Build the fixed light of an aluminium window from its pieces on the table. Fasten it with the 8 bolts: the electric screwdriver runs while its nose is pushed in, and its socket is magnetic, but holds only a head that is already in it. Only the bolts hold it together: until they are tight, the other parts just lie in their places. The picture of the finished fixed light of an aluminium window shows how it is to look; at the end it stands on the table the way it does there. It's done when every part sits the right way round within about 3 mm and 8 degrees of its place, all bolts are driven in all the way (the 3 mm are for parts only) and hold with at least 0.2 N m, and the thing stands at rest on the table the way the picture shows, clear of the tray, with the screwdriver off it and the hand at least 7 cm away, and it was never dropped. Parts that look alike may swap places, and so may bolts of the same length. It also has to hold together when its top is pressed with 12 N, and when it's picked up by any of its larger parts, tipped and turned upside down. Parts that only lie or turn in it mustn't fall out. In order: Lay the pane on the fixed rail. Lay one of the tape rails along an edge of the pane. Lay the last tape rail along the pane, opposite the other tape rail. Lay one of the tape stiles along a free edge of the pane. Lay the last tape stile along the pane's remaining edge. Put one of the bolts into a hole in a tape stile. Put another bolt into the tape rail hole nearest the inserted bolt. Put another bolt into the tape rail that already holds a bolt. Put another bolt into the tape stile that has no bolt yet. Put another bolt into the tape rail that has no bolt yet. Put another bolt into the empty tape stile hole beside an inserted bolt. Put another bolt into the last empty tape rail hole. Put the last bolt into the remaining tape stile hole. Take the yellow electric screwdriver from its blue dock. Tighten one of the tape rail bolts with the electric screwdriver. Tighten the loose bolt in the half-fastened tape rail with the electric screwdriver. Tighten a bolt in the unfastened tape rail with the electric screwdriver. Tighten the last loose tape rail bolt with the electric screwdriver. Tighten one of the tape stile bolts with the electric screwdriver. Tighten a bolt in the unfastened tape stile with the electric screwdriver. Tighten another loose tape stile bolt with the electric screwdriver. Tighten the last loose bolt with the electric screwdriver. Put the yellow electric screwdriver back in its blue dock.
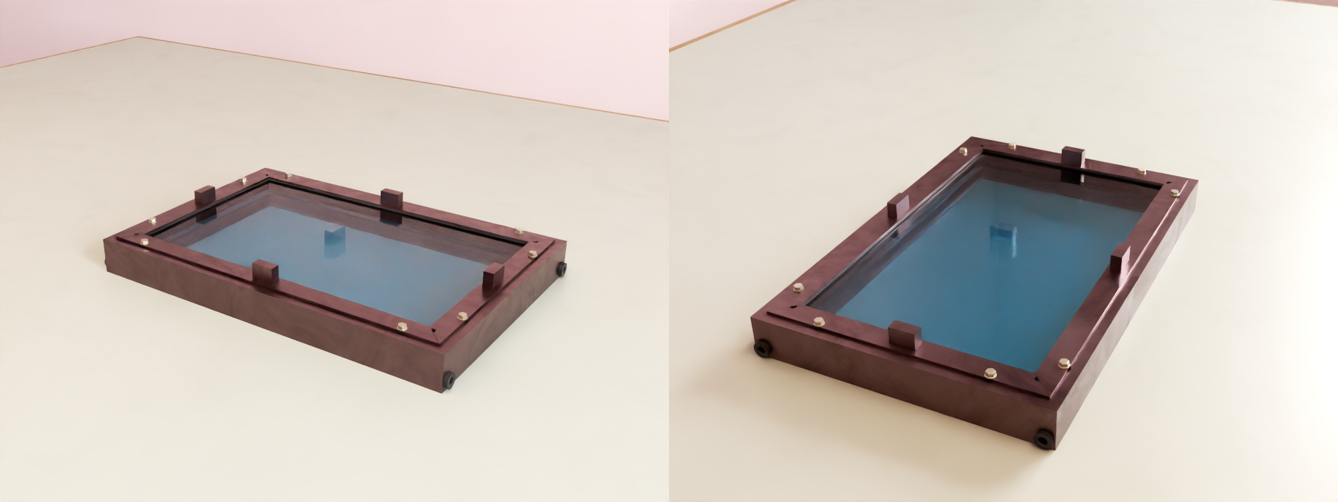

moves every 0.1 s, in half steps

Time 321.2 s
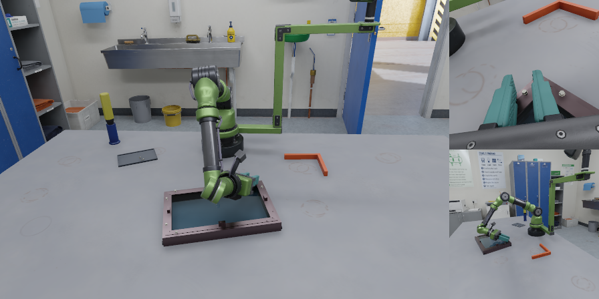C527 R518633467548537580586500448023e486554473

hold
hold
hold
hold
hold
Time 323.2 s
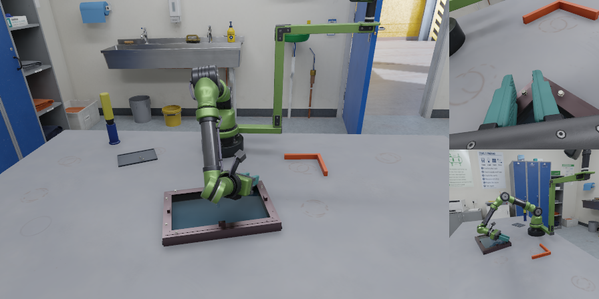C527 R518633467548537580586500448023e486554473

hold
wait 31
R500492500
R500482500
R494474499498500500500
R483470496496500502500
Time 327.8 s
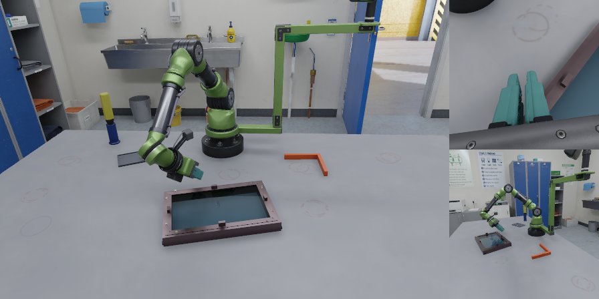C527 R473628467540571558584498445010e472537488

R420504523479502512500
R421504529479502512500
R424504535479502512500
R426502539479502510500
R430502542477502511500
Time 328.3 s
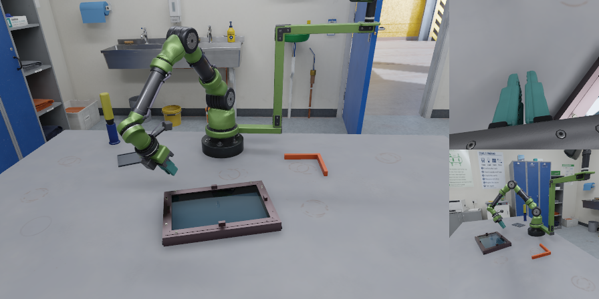C527 R452629476532585542583496444010e468529499

R433500546477504513500
R434500552479504512500
R434500558479502512500
R435502564479502510500
R435502568479504510500
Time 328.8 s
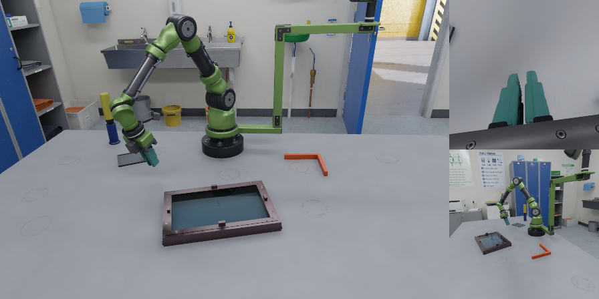C527 R433629491523595521581493442010e466523513

R440500569477504513500
R444498573477502513500
R448498576479502510500
R453500578481504510500
R464506569483504508500
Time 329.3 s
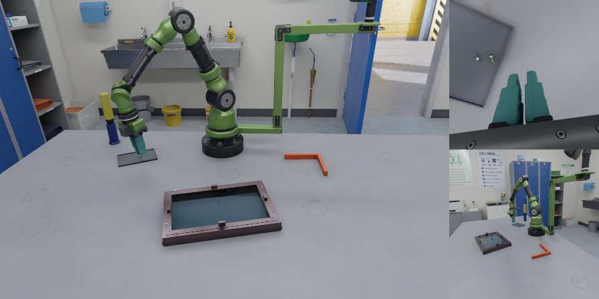C527 R418630512513599500580489441010e465519526

R474512553487502508500e490500515
R486516532493500505500
R493516513496500502500e489506491
R496512504
hold
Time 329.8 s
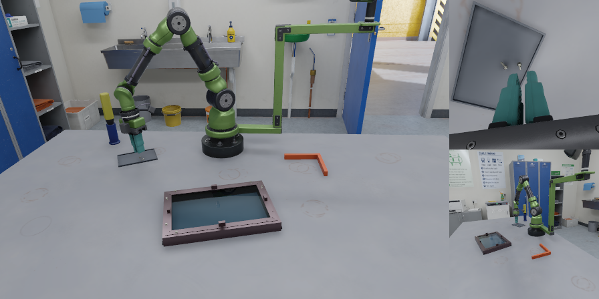C527 R414633520509599492580488442010e462520527

R500500500
hold
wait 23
R502502502
R502506504
R507516511
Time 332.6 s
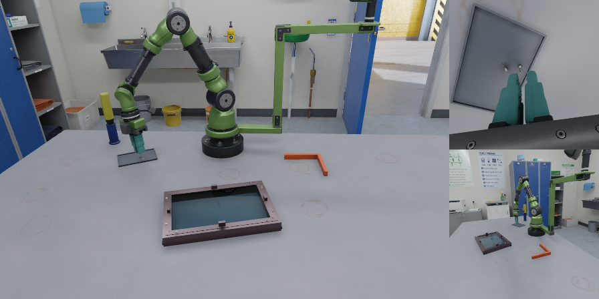C527 R415634521509599493580488442010e462520527

R514528520500502500500e489506491
R514528520
R510520513500502500500
R505514506
R502510500
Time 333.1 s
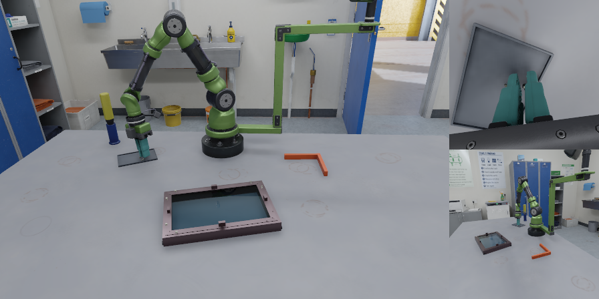C527 R417640525509599492579488440010e459521526

R500508498
R498506498
R498506500
R500506500
R500504500
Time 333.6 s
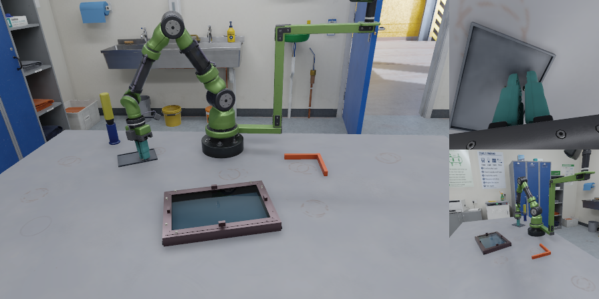C527 R417642524509599493579488440010e458522526

R500502500
R500504500
R500504500
R500504500
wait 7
R500502500500500500490
hold
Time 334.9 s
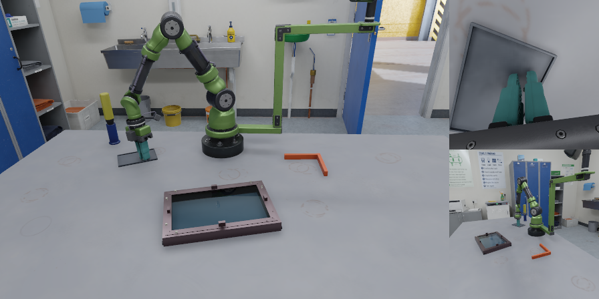C527 R417643524509599493579488440010e457522526

hold
hold
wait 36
R502500498
R502494500
R502480498500500498500
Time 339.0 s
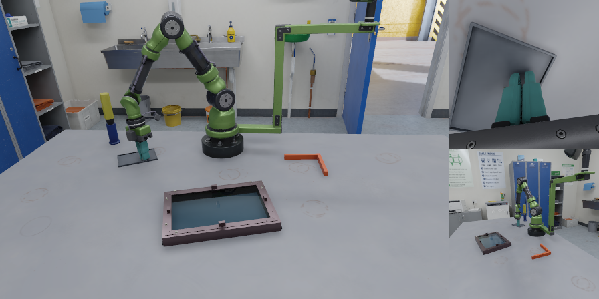C527 R417642524509599493579488440006e457522526

R505456493
R514442482502502496500
R530454460503508490500
R543474441502512484500
R552482426504514479500
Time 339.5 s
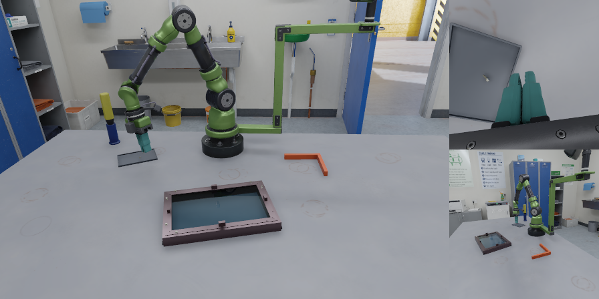C527 R423631516516598493575483436006e467518526

R557484417503516477500
R565488416505518477500
R573492417505518477500
R577494419505516477500
R578496423507516475500
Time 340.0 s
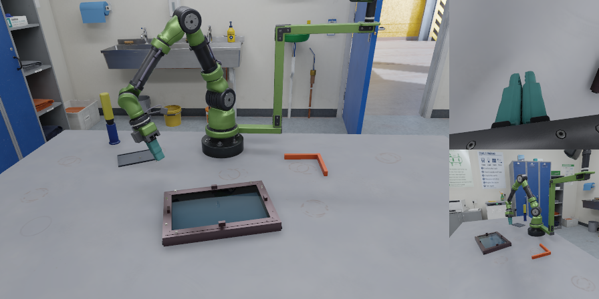C527 R442628493536593494559473424006e470519519

R578496427507516475500
R576492429507516477500
R575490433509516477500
R577488435509516477500
R579490436511514477500
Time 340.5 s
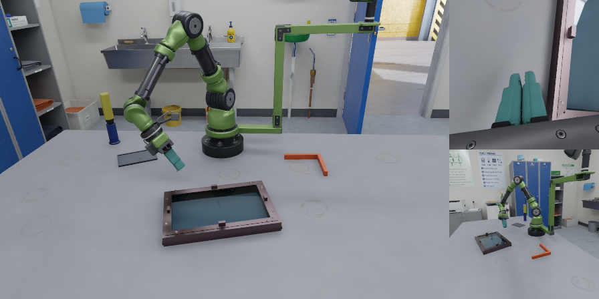C527 R463625473555583495539469413006e472521511

R580492440511514477500
R582492444511514477500
R581492448511514477500
R579490451513514476500
R579490451513512476500
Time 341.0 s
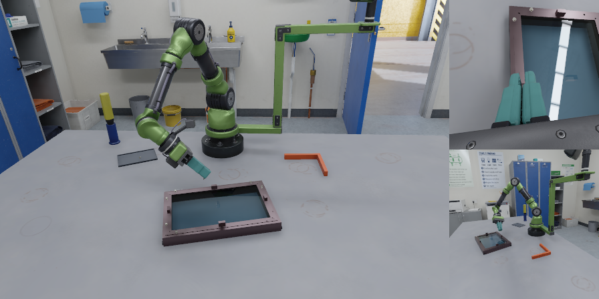C527 R486623457572569497521474406006e474525502

R577490451514512478500
R577490451516512478500
R579492455515510476500
R582492456515510476500e520524463
R584492460516510478500
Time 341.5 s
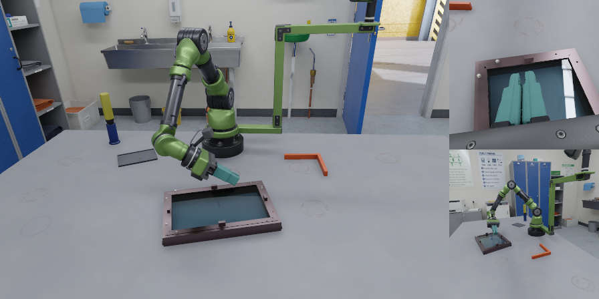C527 R506621445584554498508484402006e477532492

R584494464516510478500
R581498469516508480500
R573504473514506482500
R554520484511504487500
R533534492507504491500
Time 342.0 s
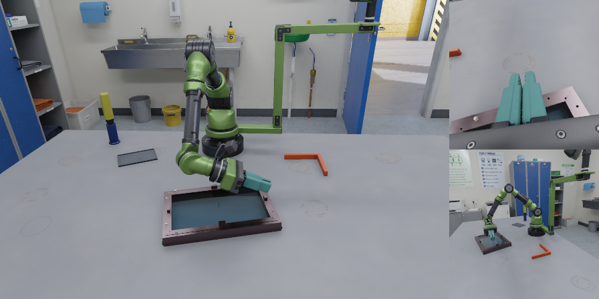C527 R528622436593537499499499400006e482539484

R516530498
R504518500
R498508500500500500500
hold
hold
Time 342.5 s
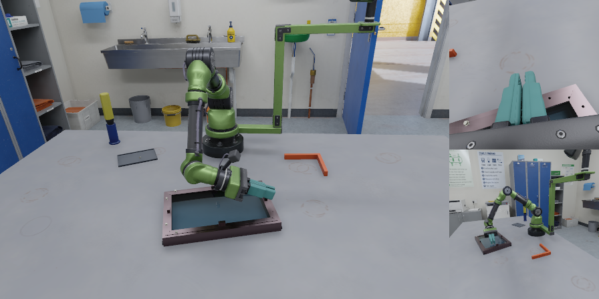C527 R530626436594535498498500400006e482543481

R500500500
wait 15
R501502494
R503504488
R503506475
R502508466
R501512472
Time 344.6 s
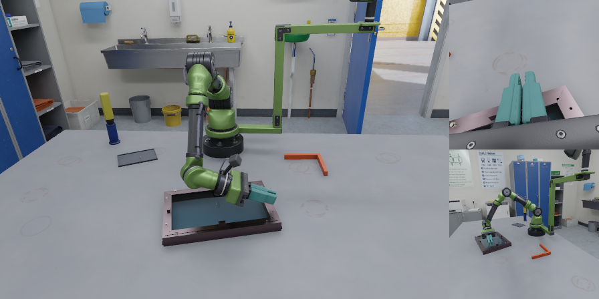C527 R531627431594535499498500400006e483546478

R500512484
R501510492
R502508496
R500508500
R500506502
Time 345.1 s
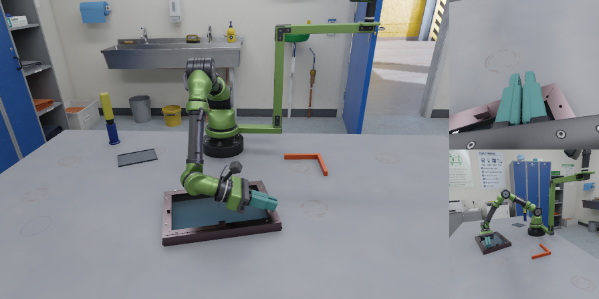C527 R531630428594535498498500400006e483549477

R498506500
hold
R498504500
R500504500
R500504500
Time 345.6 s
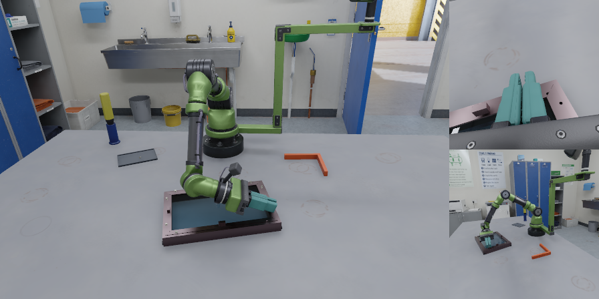C527 R531631428594535498498500400006e482550476

R500504500
hold
hold
hold
hold
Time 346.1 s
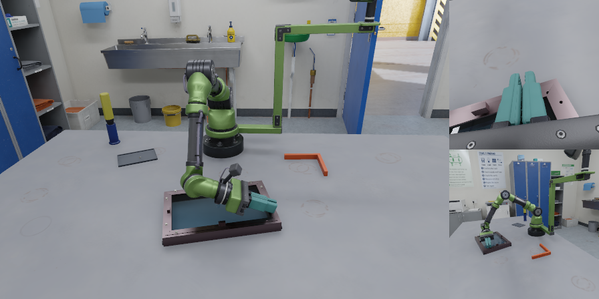C527 R531632428594535498498500400006e482550476

hold
hold
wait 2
R500502500
R500502500500500500517
R502502500
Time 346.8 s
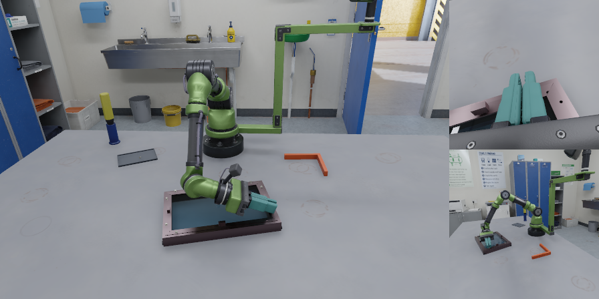C527 R531632428594535498498500400006e482550476

hold
R500500500
hold
hold
hold
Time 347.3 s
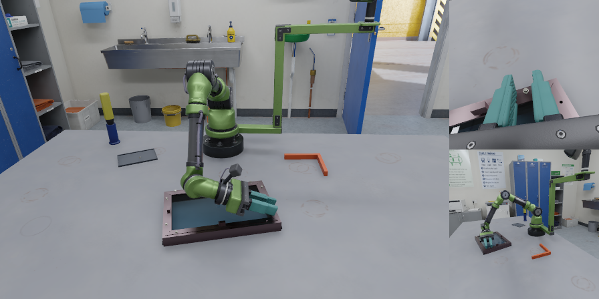C527 R531632428594535498498500400023e482550476

hold
hold
hold
hold
hold
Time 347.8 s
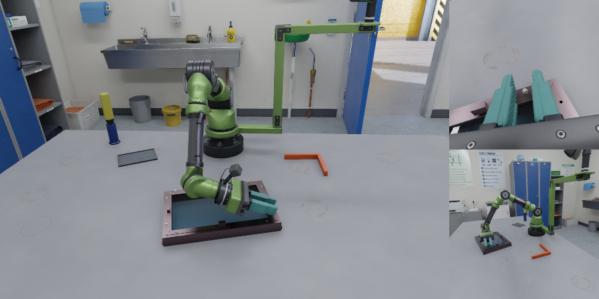C527 R531632428594535498498500400023e482550476

hold
hold
hold
hold
hold
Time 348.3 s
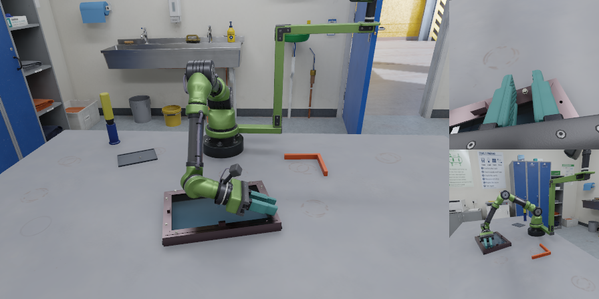C527 R531632428594535498498500400023e482550476

hold
hold
hold
hold
hold
